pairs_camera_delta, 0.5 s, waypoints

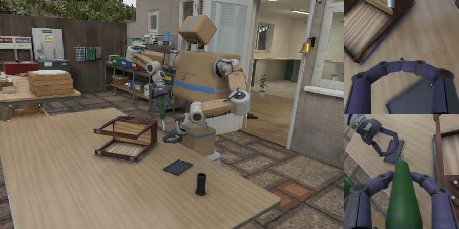R -59 -29 1538, 10 88 -46, -88 29 37, 23, tips 0 -19 145, 0 20 146. L -17 154 1430, -43 52 74, 89 9 45, 0, tips 0 6 129, 0 -6 130. Base. Camera 654, 4 -96 -28

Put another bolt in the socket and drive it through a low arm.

R: position x=+24 y=+37 z=-18 rotation rx=-2.9 ry=-5.4 rz=-0.4 grip=-15 thumb thumb_x=+0 thumb_y=+27 thumb_z=-14 index index_x=+0 index_y=-40 index_z=-22 | L: position x=-2 y=-9 z=+6 rotation rx=+0.3 ry=+0.1 rz=+0.2 thumb thumb_x=+0 thumb_y=-3 thumb_z=-2 index index_x=+0 index_y=+5 index_z=-4 | base forward=+0 left=+0 turn_left=-0.1
